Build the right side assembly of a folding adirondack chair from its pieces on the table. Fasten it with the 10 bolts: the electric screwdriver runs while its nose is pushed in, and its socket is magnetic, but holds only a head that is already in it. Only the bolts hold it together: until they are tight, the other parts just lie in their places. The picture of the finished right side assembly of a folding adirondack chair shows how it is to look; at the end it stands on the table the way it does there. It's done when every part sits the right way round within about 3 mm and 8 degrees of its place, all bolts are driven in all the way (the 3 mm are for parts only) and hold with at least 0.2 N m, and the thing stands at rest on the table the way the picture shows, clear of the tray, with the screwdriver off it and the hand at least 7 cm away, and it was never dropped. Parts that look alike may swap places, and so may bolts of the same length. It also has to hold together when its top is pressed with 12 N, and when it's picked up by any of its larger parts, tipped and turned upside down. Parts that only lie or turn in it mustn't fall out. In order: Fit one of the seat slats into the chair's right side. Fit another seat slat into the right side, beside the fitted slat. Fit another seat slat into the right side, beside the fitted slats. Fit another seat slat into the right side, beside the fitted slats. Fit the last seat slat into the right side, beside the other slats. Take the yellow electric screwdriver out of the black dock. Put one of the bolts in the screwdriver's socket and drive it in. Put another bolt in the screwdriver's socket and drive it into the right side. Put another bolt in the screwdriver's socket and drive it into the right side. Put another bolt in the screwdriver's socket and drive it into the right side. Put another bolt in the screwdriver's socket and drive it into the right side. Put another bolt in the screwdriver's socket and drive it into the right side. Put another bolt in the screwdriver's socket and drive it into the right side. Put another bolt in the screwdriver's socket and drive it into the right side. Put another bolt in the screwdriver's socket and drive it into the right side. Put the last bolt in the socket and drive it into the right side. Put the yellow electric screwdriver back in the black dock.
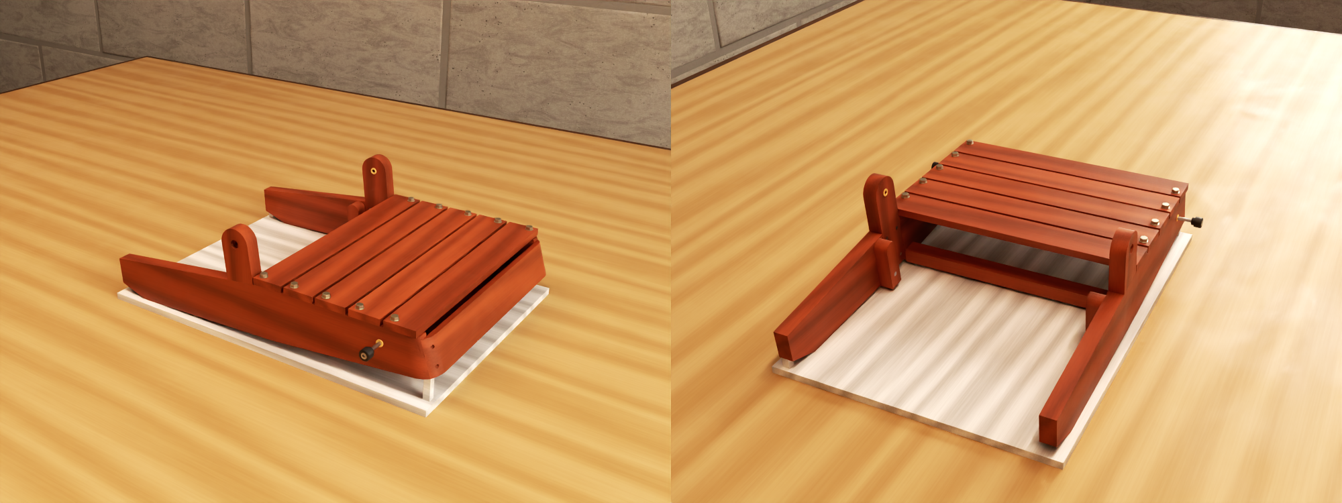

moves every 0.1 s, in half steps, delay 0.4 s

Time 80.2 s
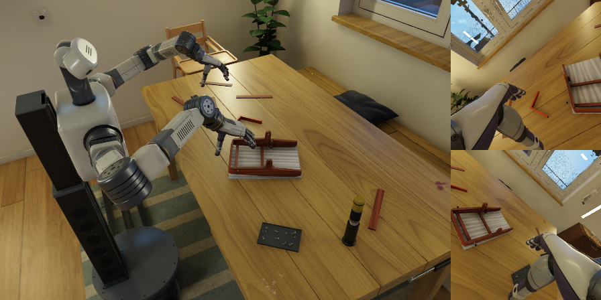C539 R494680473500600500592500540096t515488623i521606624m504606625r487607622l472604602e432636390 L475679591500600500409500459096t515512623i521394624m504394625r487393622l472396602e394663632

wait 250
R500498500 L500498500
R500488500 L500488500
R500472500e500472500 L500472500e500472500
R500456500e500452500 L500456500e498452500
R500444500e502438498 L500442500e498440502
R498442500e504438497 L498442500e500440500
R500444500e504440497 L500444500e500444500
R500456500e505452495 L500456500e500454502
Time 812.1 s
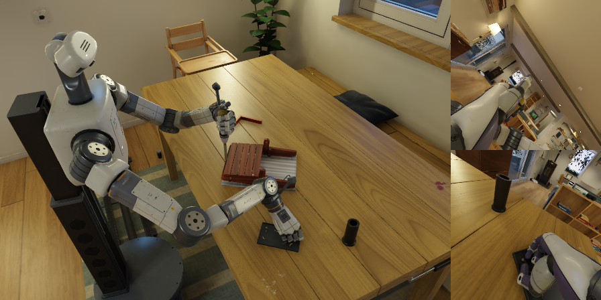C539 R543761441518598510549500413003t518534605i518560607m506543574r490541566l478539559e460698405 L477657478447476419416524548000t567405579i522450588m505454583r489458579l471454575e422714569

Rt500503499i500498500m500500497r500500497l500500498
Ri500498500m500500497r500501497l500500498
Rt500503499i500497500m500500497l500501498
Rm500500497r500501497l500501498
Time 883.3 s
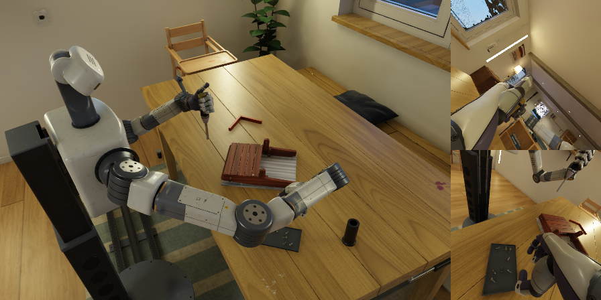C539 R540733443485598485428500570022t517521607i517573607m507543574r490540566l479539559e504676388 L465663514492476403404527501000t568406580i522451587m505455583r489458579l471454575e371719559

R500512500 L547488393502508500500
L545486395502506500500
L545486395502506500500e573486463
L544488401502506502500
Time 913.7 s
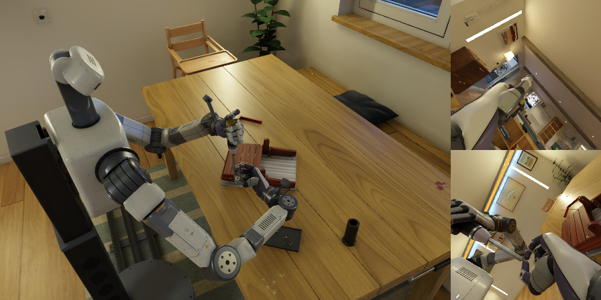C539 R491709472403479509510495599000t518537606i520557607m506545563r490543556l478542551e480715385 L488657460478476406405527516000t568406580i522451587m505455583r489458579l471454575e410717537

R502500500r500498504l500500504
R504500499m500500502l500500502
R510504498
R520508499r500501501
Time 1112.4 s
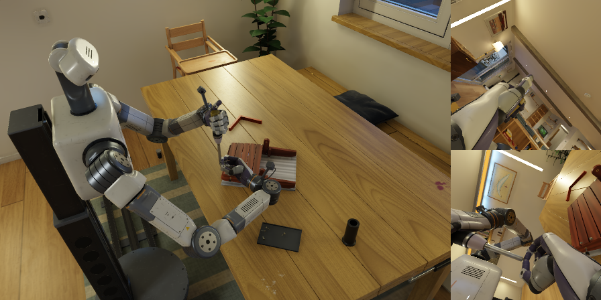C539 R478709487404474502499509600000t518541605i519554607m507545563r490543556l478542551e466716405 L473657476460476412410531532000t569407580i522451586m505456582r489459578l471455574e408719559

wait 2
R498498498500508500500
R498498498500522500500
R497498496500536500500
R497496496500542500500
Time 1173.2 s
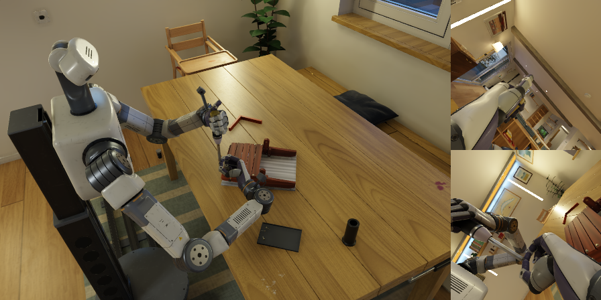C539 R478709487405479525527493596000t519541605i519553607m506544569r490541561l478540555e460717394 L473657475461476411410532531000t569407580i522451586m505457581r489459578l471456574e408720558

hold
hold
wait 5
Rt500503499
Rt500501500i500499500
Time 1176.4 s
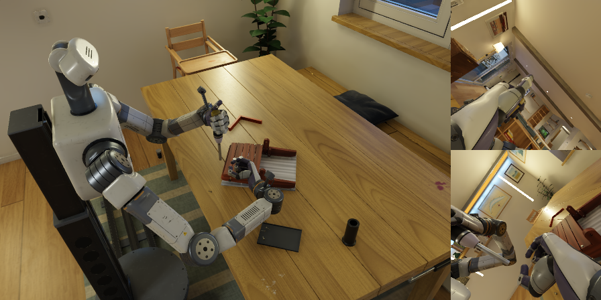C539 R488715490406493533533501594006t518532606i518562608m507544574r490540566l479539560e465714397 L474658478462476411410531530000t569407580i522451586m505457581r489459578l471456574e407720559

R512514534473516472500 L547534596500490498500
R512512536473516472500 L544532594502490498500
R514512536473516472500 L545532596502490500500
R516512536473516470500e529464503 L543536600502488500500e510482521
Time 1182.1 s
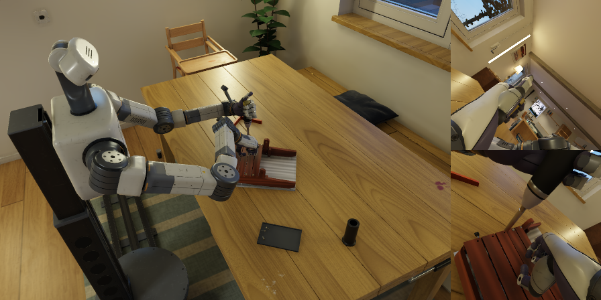C539 R507744536500600501594500535006t518532606i518562608m507544574r490540566l479539560e483691443 L505691544485476404406532507000t569407580i522451586m505457581r489459578l471456574e413711566

L500502500
L502504500
L502504500
L500502500
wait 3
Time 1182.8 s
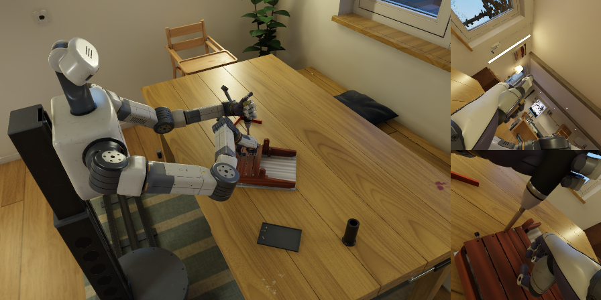C539 R507744536500600501594500535006t518532606i518562608m507544574r490540566l479539560e483691443 L505692544485476404406532507000t569407580i522451586m505457581r489459578l471456574e413711566

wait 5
Le499496506
L500500498
L498502498
L498504498
L500502500
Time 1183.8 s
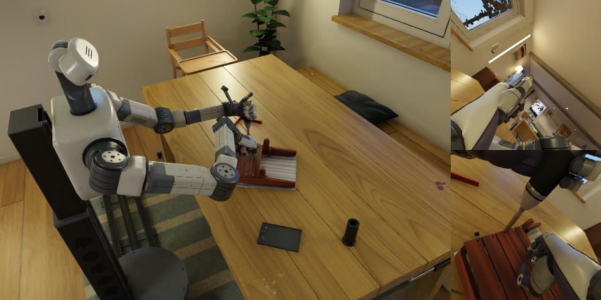C539 R507744536500600501594500535006t518532606i518562608m507544574r490540566l479539560e483691443 L505692545485476404406532507000t569407580i522451586m505457581r489459578l471456574e413711566

L500502500
L500500500
L500502498
hold
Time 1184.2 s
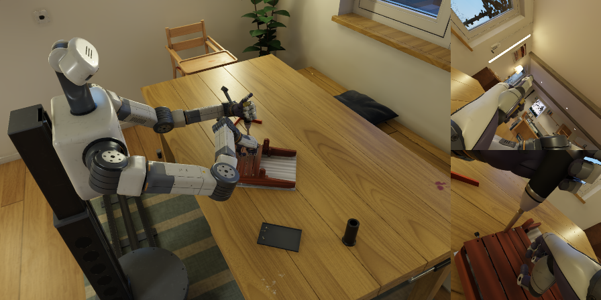C539 R507744536500600501594500535006t518532606i518562608m507544574r490540566l479539560e483691443 L505693544485476404406532507000t569407580i522451586m505457581r489459578l471456574e413711567

L498502500
L498502500
L498504500
L500504498
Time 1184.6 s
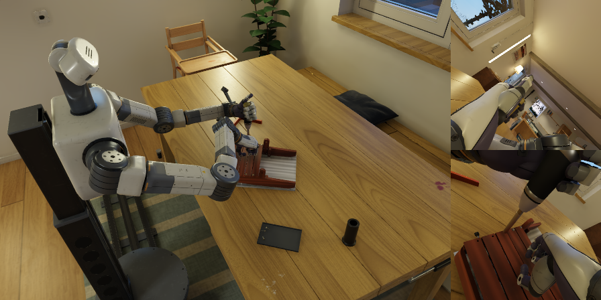C539 R507744536500600501594500535006t518532606i518562608m507544574r490540566l479539560e483691443 L505694544485476404406532507000t569407580i522451586m505457581r489459578l471456574e413710566

hold
L500502498
hold
hold
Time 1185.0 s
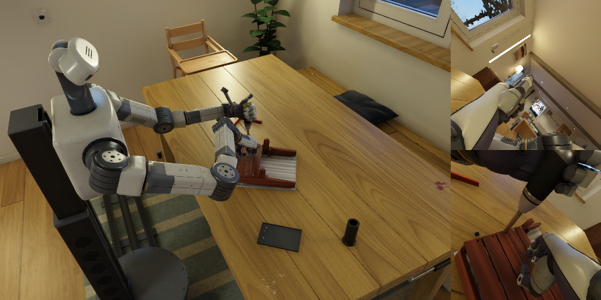C539 R507744536500600501594500535006t518532606i518562608m507544574r490540566l479539560e483691443 L505694544485476404406532507000t569407580i522451586m505457581r489459578l471456574e413711566

L500502500
hold
hold
hold
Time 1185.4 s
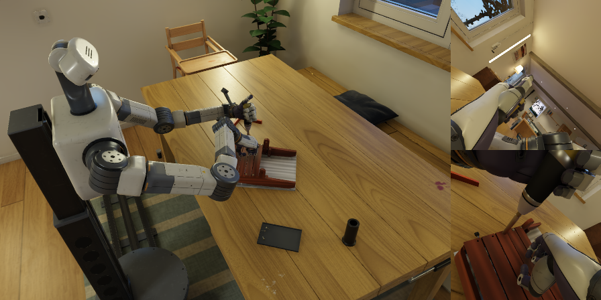C539 R507744536500600501594500535006t518532606i518562608m507544574r490540566l479539560e483691443 L505695544485476404406532507000t569407580i522451586m505457581r489459578l471456574e413711566

L502502500
hold
hold
hold
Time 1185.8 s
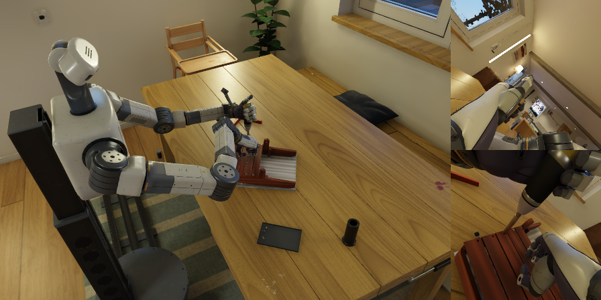C539 R507744536500600501594500535006t518532606i518562608m507544574r490540566l479539560e483691443 L505695544485476404406533507000t569407580i522451586m505457581r489459578l471456574e413711566

L500502502
hold
hold
hold
hold
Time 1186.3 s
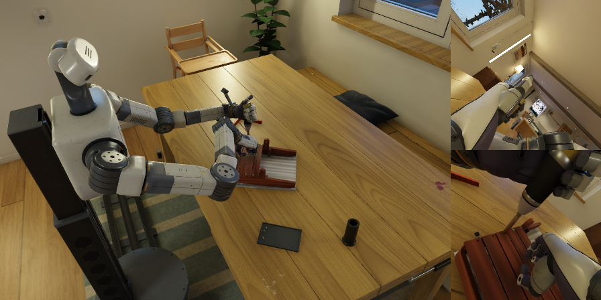C539 R507744536500600501594500535006t518532606i518562608m507544574r490540566l479539560e483691443 L505695544485477404406532507000t569407580i522451586m505457581r489459578l471456574e414710566

L500504502
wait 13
L500504502
hold
hold
hold
L500506502
hold
hold
hold
hold
hold
L502506500
hold
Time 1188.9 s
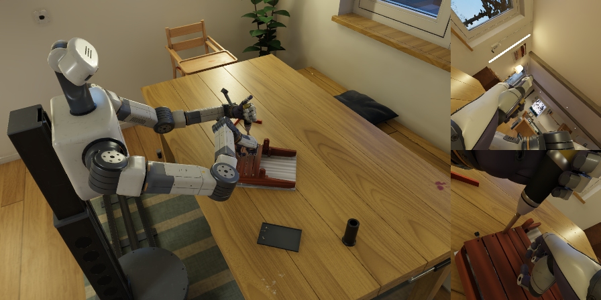C539 R507744536500600501594500535006t518532606i518562608m507544574r490540566l479539560e483691443 L505696544484477404406533507000t569407580i522451586m505457581r489459578l471456574e414710566

hold
hold
hold
hold
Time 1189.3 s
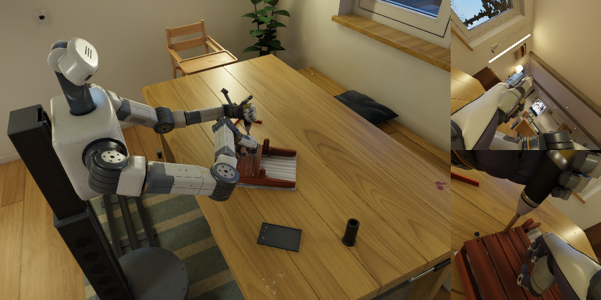C539 R507744536500600501594500535006t518532606i518562608m507544574r490540566l479539560e483691443 L505696544484477404406533507000t569407580i522451586m505457581r489459578l471456574e414710566

L500506502
hold
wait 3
L500506502
hold
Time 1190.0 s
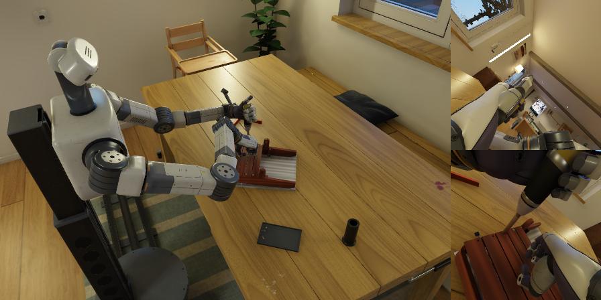C539 R507744536500600501594500535006t518532606i518562608m507544574r490540566l479539560e483691443 L505696544484477404406533507000t569407580i522451586m505457581r489459578l471456574e414710566

hold
L502508502
hold
hold
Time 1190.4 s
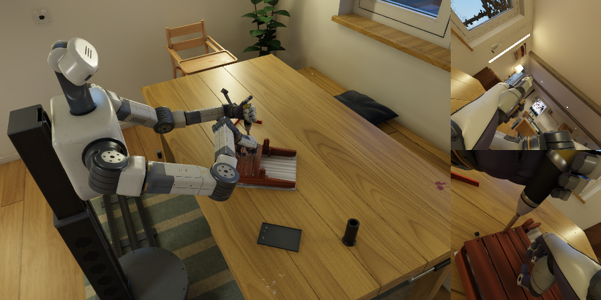C539 R507744536500600501594500535006t518532606i518562608m507544574r490540566l479539560e483691443 L505696544484477404406533507000t569407580i522451586m505457581r489459578l471456574e414710566

R500502500
hold
hold
hold
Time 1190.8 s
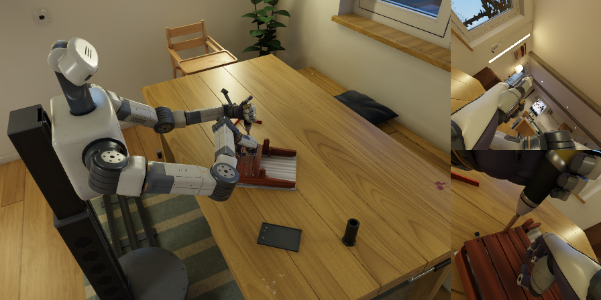C539 R507744536500600501594500535006t518532606i518562608m507544574r490540566l479539560e483691443 L505696544484477404406533507000t569407580i522451586m505457581r489459578l471456574e414710566

hold
hold
hold
hold
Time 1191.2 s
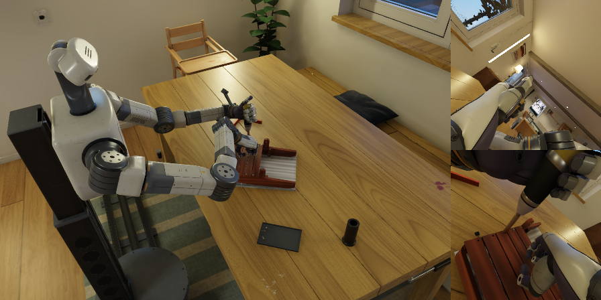C539 R507744536500600501594500535006t518532606i518562608m507544574r490540566l479539560e483691443 L505696544484477404406533507000t569407580i522451586m505457581r489459578l471456574e414710566

hold
hold
hold
hold
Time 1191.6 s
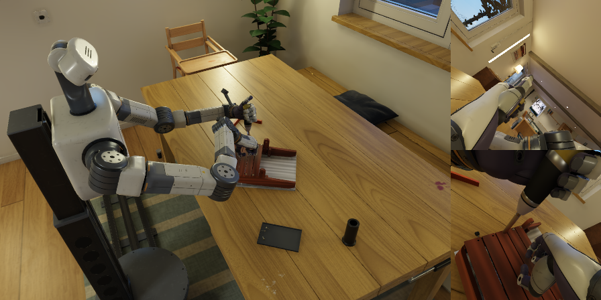C539 R507744536500600501594500535006t518532606i518562608m507544574r490540566l479539560e483691443 L505696544484477404406533507000t569407580i522451586m505457581r489459578l471456574e414710566

hold
hold
hold
hold
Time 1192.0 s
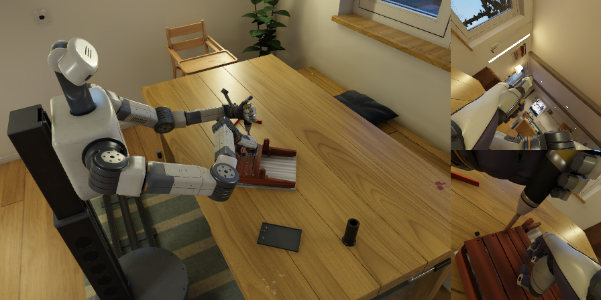C539 R507744536500600501594500535006t518532606i518562608m507544574r490540566l479539560e483691443 L505696544484477404406533507000t569407580i522451586m505457581r489459578l471456574e414710566

hold
hold
hold
hold
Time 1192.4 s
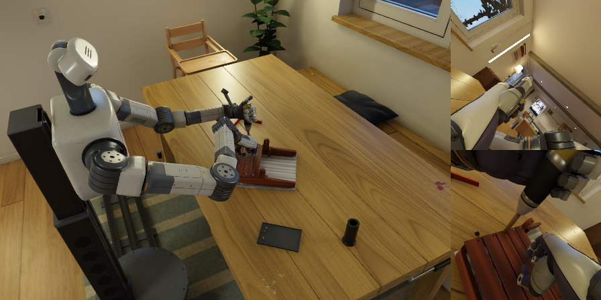C539 R507744536500600501594500535006t518532606i518562608m507544574r490540566l479539560e483691443 L505696544484477404406533507000t569407580i522451586m505457581r489459578l471456574e414710566

hold
hold
hold
hold
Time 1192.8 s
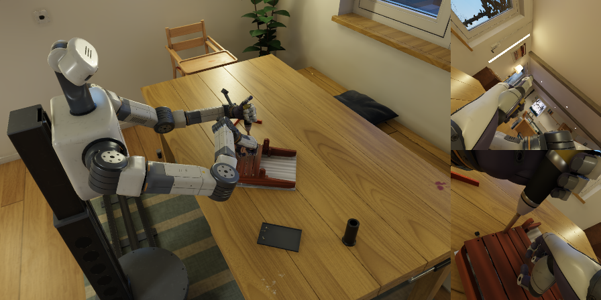C539 R507744536500600501594500535006t518532606i518562608m507544574r490540566l479539560e483691443 L505696544484477404406533507000t569407580i522451586m505457581r489459578l471456574e414710566

hold
hold
L500508502
hold
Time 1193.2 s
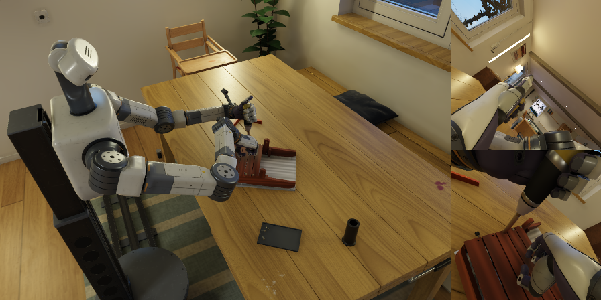C539 R507744536500600501594500535006t518532606i518562608m507544574r490540566l479539560e483691443 L505696544484477404406533507000t569407580i522451586m505457581r489459578l471455574e414710566

L500510502
hold
hold
hold
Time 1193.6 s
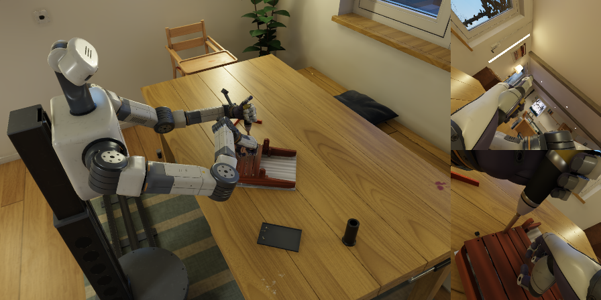C539 R507744536500600501594500535006t518532606i518562608m507544574r490540566l479539560e483691443 L505696544484477404406533507000t569407580i522451586m505457581r489459578l471455574e414710566

hold
hold
hold
hold
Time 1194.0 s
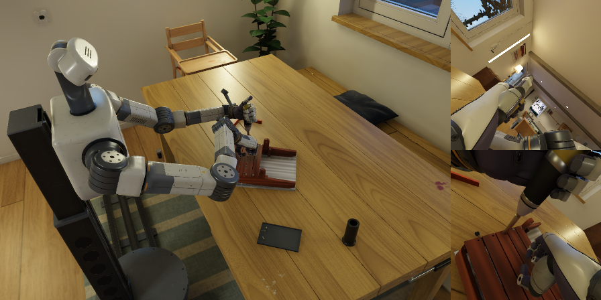C539 R507744536500600501594500535006t518532606i518562608m507544574r490540566l479539560e483691443 L505696544484477404406533507000t569407580i522451586m505457581r489459578l471455574e414710566

hold
hold
hold
hold
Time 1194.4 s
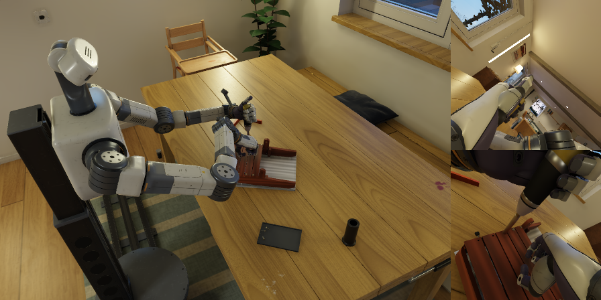C539 R507744536500600501594500535006t518532606i518562608m507544574r490540566l479539560e483691443 L505696544484477404406533507000t569407580i522451586m505457581r489459578l471455574e414710566

hold
hold
L502508502
hold
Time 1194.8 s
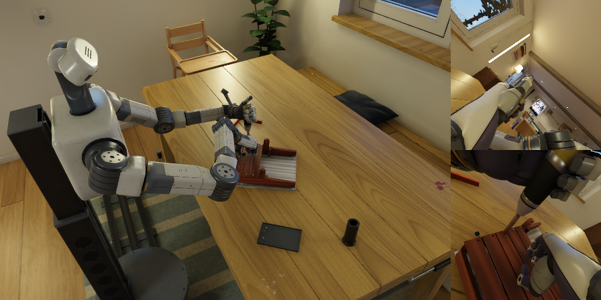C539 R507744536500600501594500535006t518532606i518562608m507544574r490540566l479539560e483691443 L505696544484477404406533507000t569407580i522451586m505457581r489459578l471455574e414710566

hold
hold
hold
hold
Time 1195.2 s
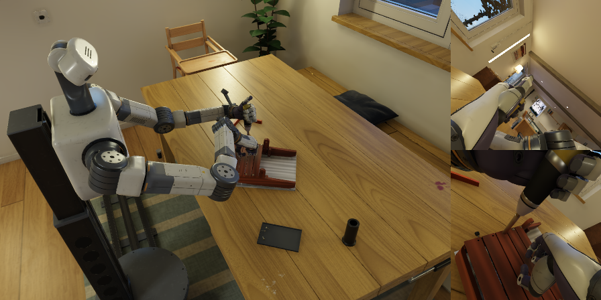C539 R507744536500600501594500535006t518532606i518562608m507544574r490540566l479539560e483691443 L505696544484477404406533507000t569407580i522451586m505457581r489459578l471455574e414710566

hold
hold
hold
hold
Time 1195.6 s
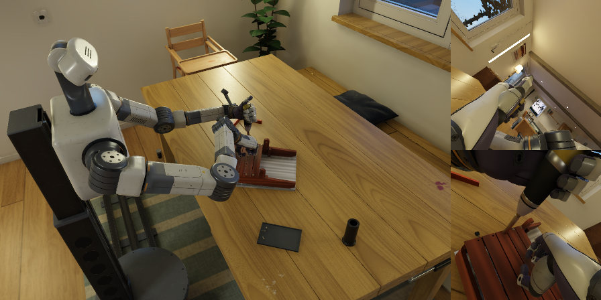C539 R507744536500600501594500535006t518532606i518562608m507544574r490540566l479539560e483691443 L505696544484477404406533507000t569407580i522451586m505457581r489459578l471455574e414710566

hold
hold
hold
hold
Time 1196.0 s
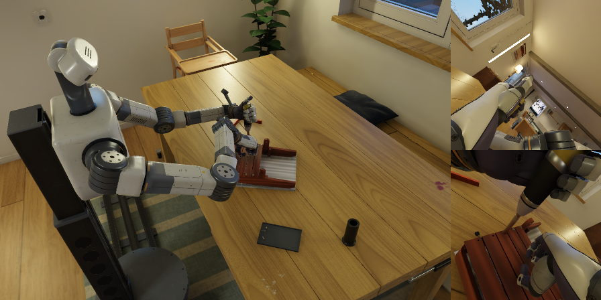C539 R507744536500600501594500535006t518532606i518562608m507544574r490540566l479539560e483691443 L505696544484477404406533507000t569407580i522451586m505457581r489459578l471455574e414710566

hold
L500510502
hold
hold
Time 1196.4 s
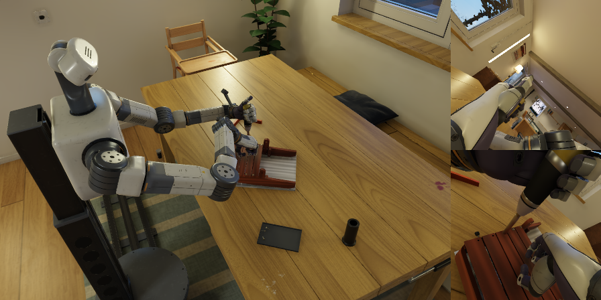C539 R507744536500600501594500535006t518532606i518562608m507544574r490540566l479539560e483691443 L505696544484477404406533507000t569407580i522451586m505457581r489459578l471455574e414710566

hold
hold
hold
hold
